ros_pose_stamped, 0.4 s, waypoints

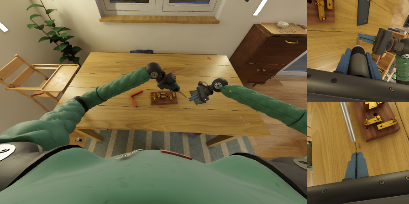R 578 -261 120, 0 62 -78, 100 0 0, 2. L 577 -127 238, 1 -71 -70, 0 -70 71, 31. Camera 132 -1 762, 54 3 -84, 4 -100 0
right_pose: {position: {x: 0.5782, y: -0.2608, z: 0.1195}, orientation: {x: -0.668, y: -0.668, z: -0.231, w: 0.234}}
right_gripper: {position: 0.0015}
left_pose: {position: {x: 0.5774, y: -0.1269, z: 0.2377}, orientation: {x: 0.923, y: 0.003, z: 0.005, w: 0.384}}
left_gripper: {position: 0.0308}

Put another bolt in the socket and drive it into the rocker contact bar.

right_pose: {position: {x: 0.5781, y: -0.2605, z: 0.1196}, orientation: {x: -0.668, y: -0.668, z: -0.231, w: 0.234}}
right_gripper: {position: 0.0000}
left_pose: {position: {x: 0.5768, y: -0.1396, z: 0.2260}, orientation: {x: 0.923, y: 0.003, z: 0.005, w: 0.385}}
left_gripper: {position: 0.0208}
